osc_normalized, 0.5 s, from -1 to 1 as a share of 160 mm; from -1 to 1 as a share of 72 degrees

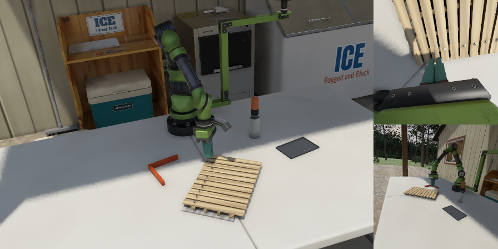R 362 -4 839, 3 4 -100, 80 -61 0, 6. Camera 1477 -346 1622, -85 20 -49, 27 96 -8

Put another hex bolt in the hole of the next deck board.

[0.091, 0.113, -0.087, -0.151, 0.117, 0.000, 0.92]
